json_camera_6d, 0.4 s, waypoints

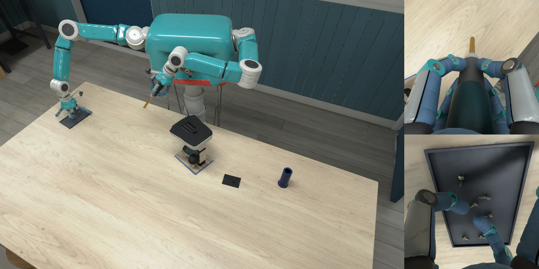R -744 -111 1560, 1 67 74, 12 73 -67, 12, tips 0 -13 111, 96 0 108, 0 12 111, -96 0 108. L -210 -200 1219, -54 53 66, -75 -65 -9, 22, tips 0 17 123, 17 0 123, 0 -19 122, -19 0 122. Base. Camera 1079, -1 -67 -74
{"right": {"position": [-0.744, -0.111, 1.560], "rotation": [0.993, -0.093, 0.069, 0.115, 0.733, -0.670], "gripper": 0.012, "thumb": [0.000, -0.013, 0.111], "index": [0.096, 0.000, 0.108], "middle": [0.000, 0.012, 0.111], "ring": [-0.096, 0.000, 0.108]}, "left": {"position": [-0.210, -0.200, 1.219], "rotation": [-0.379, 0.544, -0.749, -0.753, -0.652, -0.092], "gripper": 0.022, "thumb": [0.000, 0.017, 0.123], "index": [0.017, 0.000, 0.123], "middle": [0.000, -0.019, 0.122], "ring": [-0.019, 0.000, 0.122]}, "base": [0.000, 0.000, 0.000]}

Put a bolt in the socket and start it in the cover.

{"right": {"position": [-0.742, -0.103, 1.570], "rotation": [0.993, -0.093, 0.069, 0.115, 0.733, -0.671], "gripper": 0.012, "thumb": [0.000, -0.013, 0.111], "index": [0.097, 0.000, 0.109], "middle": [0.000, 0.013, 0.111], "ring": [-0.096, 0.000, 0.109]}, "left": {"position": [-0.210, -0.200, 1.219], "rotation": [-0.379, 0.544, -0.749, -0.753, -0.652, -0.092], "gripper": 0.008, "thumb": [0.001, -0.006, 0.109], "index": [-0.017, 0.003, 0.098], "middle": [0.005, 0.013, 0.099], "ring": [0.010, 0.003, 0.102]}, "base": [0.000, 0.000, 0.000]}
